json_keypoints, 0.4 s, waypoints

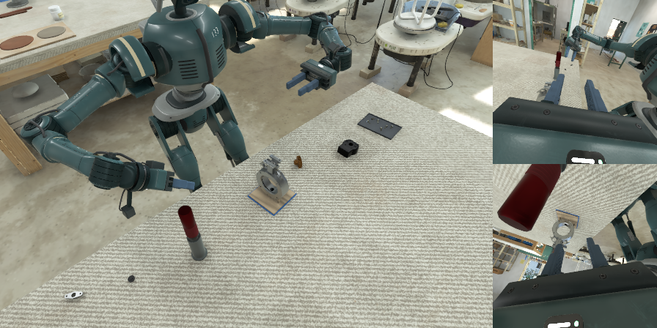R 448 -299 217, 9 70 -71, -84 -33 -43, 44. L 429 132 317, -1 -100 -9, -100 1 0, 40. Base. Camera 974 -465 836, -56 40 -73, 63 78 -5
{"right": {"points": [437.8, -383.5, 301.9, 475.0, -288.4, 231.0, 421.1, -309.8, 203.2]}, "left": {"points": [430.0, 251.8, 327.8, 399.3, 132.5, 317.2, 459.3, 132.1, 317.2]}, "base": [0.0, 0.0, 0.000]}

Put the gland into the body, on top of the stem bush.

{"right": {"points": [425.4, -439.0, 310.3, 456.8, -360.7, 217.2, 403.6, -405.5, 191.2]}, "left": {"points": [430.3, 251.5, 327.8, 399.5, 132.2, 316.9, 459.5, 131.8, 316.9]}, "base": [-0.2, 0.0, 0.000]}
